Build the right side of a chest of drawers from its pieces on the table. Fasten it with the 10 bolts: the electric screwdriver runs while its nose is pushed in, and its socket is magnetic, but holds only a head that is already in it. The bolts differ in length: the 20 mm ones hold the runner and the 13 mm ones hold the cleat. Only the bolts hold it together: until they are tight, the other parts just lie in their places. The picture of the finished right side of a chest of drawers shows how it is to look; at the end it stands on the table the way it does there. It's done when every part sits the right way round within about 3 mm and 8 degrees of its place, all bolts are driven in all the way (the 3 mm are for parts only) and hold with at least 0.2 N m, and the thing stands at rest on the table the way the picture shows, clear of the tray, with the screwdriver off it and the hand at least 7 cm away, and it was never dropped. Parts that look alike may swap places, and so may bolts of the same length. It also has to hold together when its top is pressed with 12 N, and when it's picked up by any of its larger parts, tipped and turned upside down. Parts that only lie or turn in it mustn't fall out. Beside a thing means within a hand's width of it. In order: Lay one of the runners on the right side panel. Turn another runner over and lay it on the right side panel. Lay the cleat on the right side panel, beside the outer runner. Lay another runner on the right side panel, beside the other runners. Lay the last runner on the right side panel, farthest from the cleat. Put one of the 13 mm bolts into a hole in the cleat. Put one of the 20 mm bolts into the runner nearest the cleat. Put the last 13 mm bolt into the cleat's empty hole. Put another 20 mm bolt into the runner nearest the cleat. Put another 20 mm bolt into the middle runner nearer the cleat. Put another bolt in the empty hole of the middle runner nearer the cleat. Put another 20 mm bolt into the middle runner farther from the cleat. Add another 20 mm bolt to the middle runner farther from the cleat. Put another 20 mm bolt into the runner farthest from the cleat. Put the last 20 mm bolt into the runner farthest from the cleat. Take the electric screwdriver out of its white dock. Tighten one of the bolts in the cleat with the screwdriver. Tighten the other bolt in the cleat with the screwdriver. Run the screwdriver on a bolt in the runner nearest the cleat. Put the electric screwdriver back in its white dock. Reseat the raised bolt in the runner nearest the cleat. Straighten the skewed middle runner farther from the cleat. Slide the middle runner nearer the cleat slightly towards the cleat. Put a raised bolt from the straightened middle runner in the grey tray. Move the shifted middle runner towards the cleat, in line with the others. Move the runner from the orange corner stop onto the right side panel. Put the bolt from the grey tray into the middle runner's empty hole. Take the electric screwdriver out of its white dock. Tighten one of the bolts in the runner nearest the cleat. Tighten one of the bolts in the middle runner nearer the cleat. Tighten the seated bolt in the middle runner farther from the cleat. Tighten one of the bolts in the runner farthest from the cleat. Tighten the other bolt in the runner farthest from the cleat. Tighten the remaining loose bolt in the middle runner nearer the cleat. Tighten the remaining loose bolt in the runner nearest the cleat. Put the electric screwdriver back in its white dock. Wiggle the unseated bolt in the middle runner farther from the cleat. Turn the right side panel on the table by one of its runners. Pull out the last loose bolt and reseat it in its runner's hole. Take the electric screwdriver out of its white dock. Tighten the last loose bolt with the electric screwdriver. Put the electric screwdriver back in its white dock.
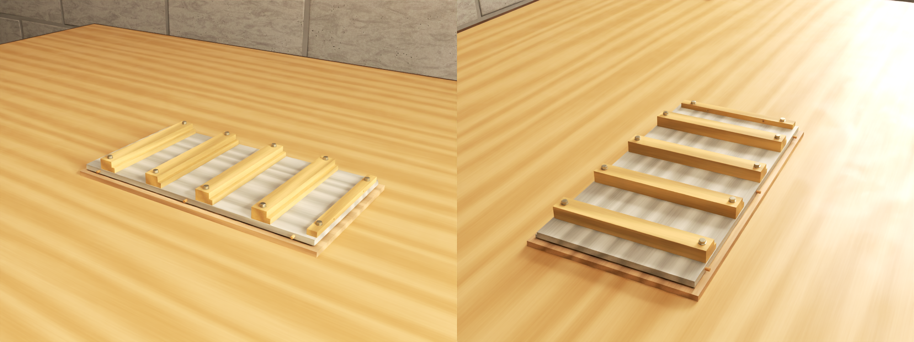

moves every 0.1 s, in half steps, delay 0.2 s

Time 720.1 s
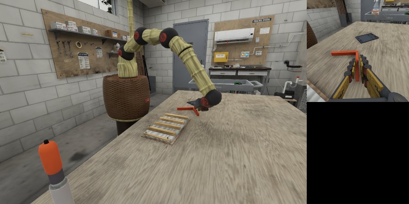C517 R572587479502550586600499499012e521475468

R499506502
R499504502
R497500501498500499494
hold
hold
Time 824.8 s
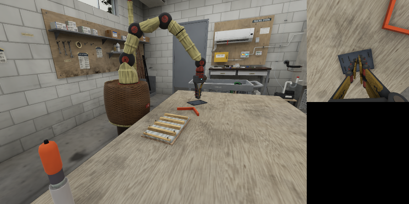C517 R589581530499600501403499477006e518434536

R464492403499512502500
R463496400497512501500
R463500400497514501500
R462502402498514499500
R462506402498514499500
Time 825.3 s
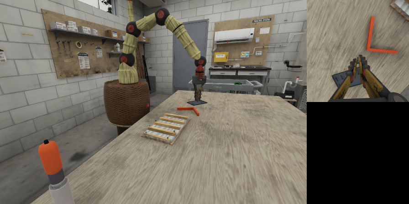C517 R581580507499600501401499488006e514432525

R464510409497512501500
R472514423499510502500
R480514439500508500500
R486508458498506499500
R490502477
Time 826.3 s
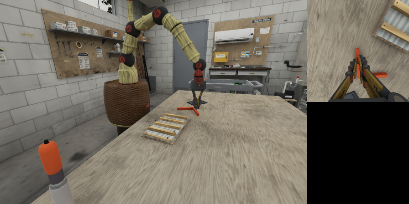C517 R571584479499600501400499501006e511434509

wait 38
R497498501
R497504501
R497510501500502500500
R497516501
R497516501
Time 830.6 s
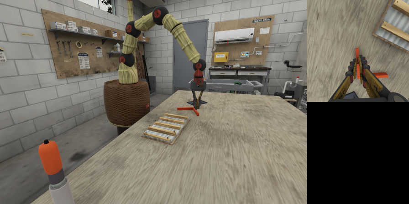C517 R571585479499600501400499501006e511435509

R497514501
R497508501
R497504501500500500506
R497500501
hold
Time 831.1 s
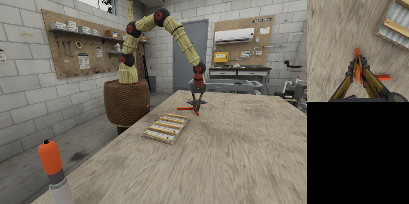C517 R571589480499600501400499502006e513437508

hold
hold
R498498499
R497494501498500499500
R497488501492500499500
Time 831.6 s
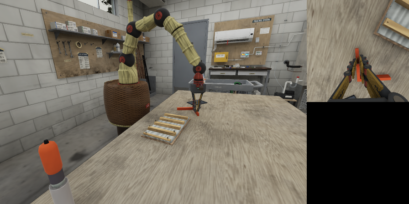C517 R571589480499600501400499502012e513437508

R495484502481498499500
R496482505468498501500e496498545
R497484507456500503500
R496490509447500503500
R501490509442500501500e504538574
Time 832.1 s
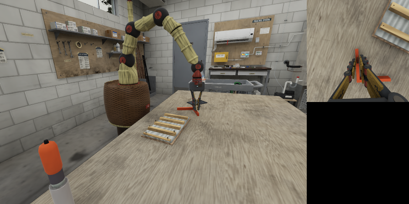C517 R571587480499599484400499501012e511435514

R499496508438500500500
R497498507434500500500
R503494508434498498500
R501500509441498499500
R500500506451500500500e534578545
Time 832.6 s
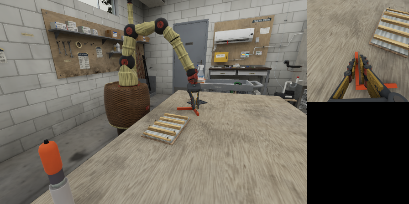C517 R571586483497576435400498502012e512445532

R497498503466500500500
R495498502478500500500
hold
hold
hold
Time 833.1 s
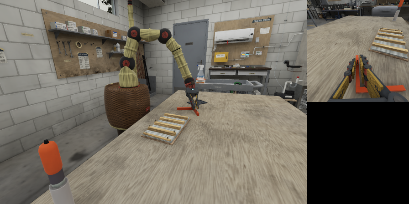C517 R571586484497551414400499502012e519460543

hold
R498496499
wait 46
R499498497
R499502497500498500500
R499506497
R499508497
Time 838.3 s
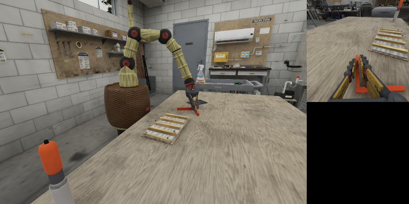C517 R571586484497551414400499502012e520461543

R498510499
R496508499
R496504499
hold
hold
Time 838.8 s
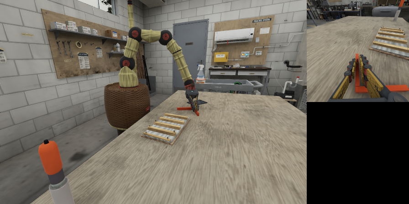C517 R571589484498551414400498502012e521463543

R496500499500500500494
hold
hold
hold
R496500499
hold
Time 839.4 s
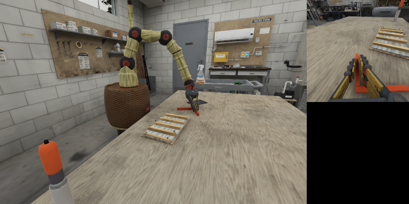C517 R571589484498550414400499502011e521463543

hold
R496500499500500500497
hold
hold
hold
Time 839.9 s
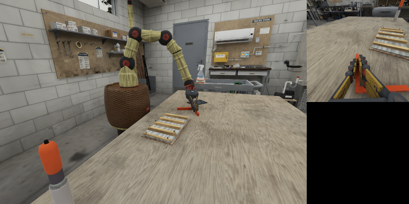C517 R571589484498550413400499502006e521464543

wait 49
R498498499
R498494499
R498490499503500499500
R495480496504500500500
R493470491507500498500
R485462477513500499500
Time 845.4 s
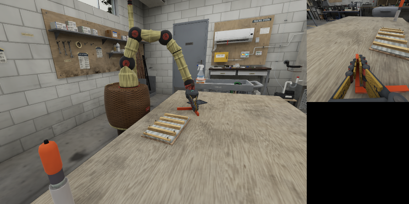C517 R571589484498551414400499502006e521463543

R474458460523502500500
R462454443534504500500
R454456431542504501500
R450464423547504501500
R450476419551504500500
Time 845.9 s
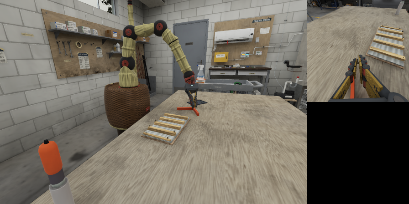C517 R565579474497568426400499503006e510448535

R452486418551502500500
R453490416551502500500
R452494419549504500500
R451496421548504499500
R448500422547502501500
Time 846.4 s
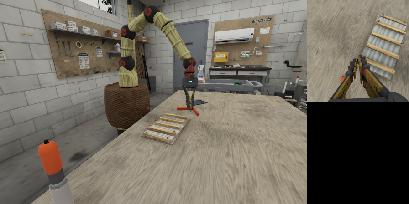C517 R552575452496593465400497504006e497430513

R449500421549500500500
R451500421554500499500
R451502421555502497500
R452508428550502498500
R456514441541500499500
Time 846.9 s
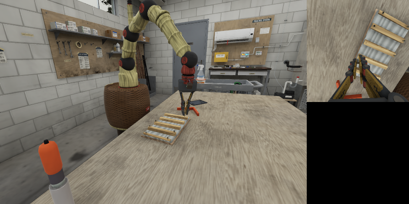C517 R538575428497599515400496505006e492436480

R468518456532500499500
R478518474522500500500
R487518489511500500500
R494516500
R497510501
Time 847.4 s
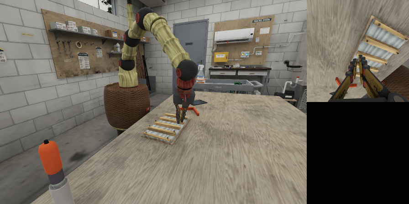C517 R531580417499591541400497504006e489452462

R499504502
hold
hold
hold
R499496504
hold
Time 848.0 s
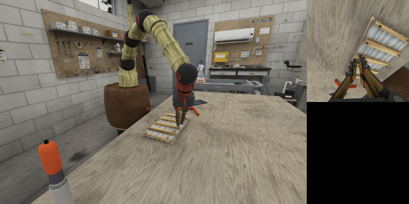C517 R531582416499591541400497504006e490453461

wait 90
R497500501501500498500
R496502500500502496500
R495504502500502496500
R497502503500502496500
R499502504
R499500502
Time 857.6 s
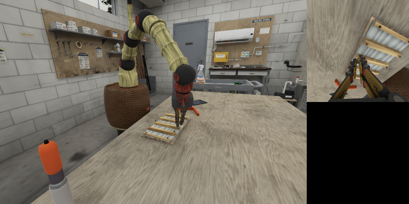C517 R530583416501591541400499505006e489453460

hold
R499498502
R499498504
hold
R497496501
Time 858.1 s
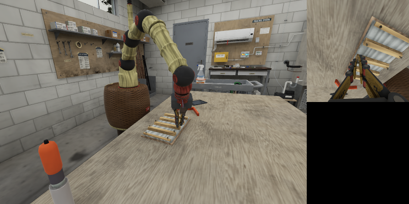C517 R530584416502591541400500506006e488453460

hold
R499498502
R500498504
R498498506
R497496503
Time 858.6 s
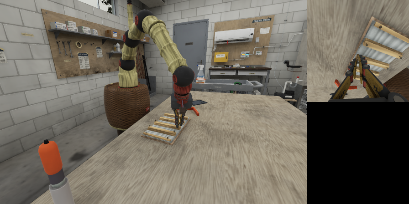C517 R530584416502591541400500506006e488454460

R499496502
hold
hold
R499496504
hold
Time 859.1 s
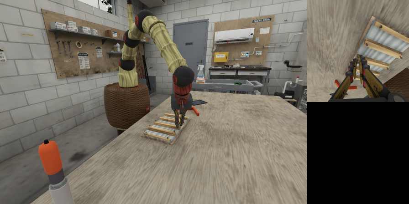C517 R530585416502591541400500506006e488454460

R497498501
hold
R499498502
hold
hold
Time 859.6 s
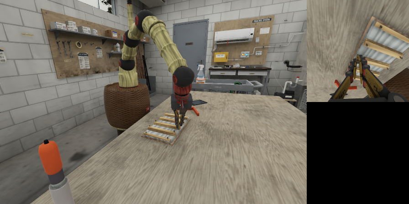C517 R530585416502591541400500506006e488454460

hold
hold
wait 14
R499498502
R499500502
R499502504
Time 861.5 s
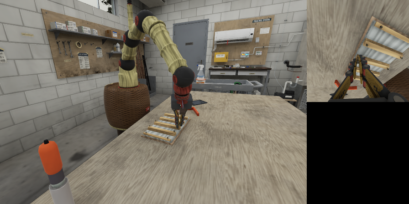C517 R530585416502591541400500506006e489454460

R499504504
R499504504
R499502504500500500507
hold
hold
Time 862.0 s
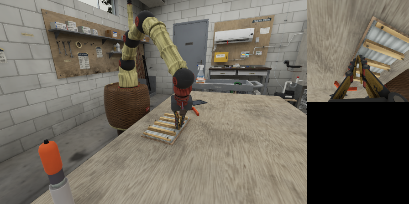C517 R530587416502591541400500506006e489455460

hold
hold
hold
hold
R499494502
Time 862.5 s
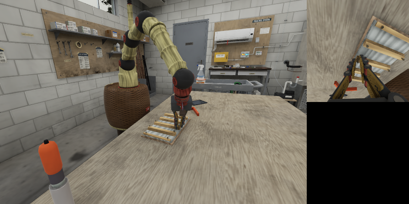C517 R530587417502591541400500506013e489455460

R499488502
R500476504
R502466507498500499503
R509464521498498499500
R517464541497496501500
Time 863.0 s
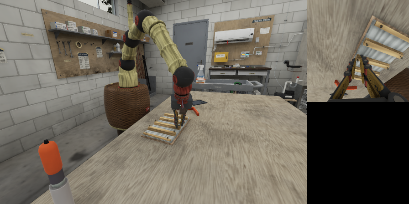C517 R530584417502591541400500506013e489454460

R530468563496492500500
R538472579494490500495
R545480590491490501500
R550482594491490501500
R551486596492488499505
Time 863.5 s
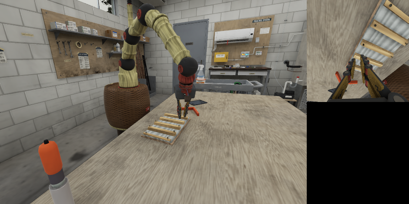C517 R539576433499594535400500499016e492441474

R551490596492488499500
R551492596492490499500
R555494596492490499500
R554494593493490497500
R551496592494490498500
